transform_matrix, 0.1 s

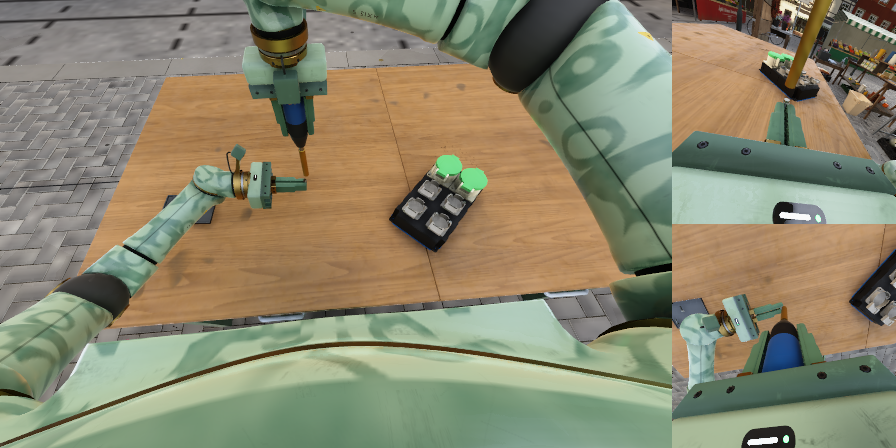R 490 33 279, 2 0 -100, 0 -100 0, 36. L 487 48 113, 2 -99 -13, -100 -3 9, 3. Base. Camera 141 -6 563, 45 -4 -89, -9 -100 0
right matrix: 1.000 0.000 0.023 0.490 0.000 -1.000 -0.001 0.033 0.023 0.001 -1.000 0.279; gripper: 0.036
left matrix: 0.091 -0.996 0.019 0.487 -0.131 -0.031 -0.991 0.048 0.987 0.088 -0.133 0.113; gripper: 0.003
base: 0.000 0.000 0.000

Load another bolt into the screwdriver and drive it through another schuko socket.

right matrix: 1.000 0.000 0.025 0.491 0.000 -1.000 0.004 0.033 0.025 -0.004 -1.000 0.276; gripper: 0.026
left matrix: 0.004 -1.000 0.003 0.485 -0.107 -0.003 -0.994 0.043 0.994 0.004 -0.107 0.113; gripper: 0.000
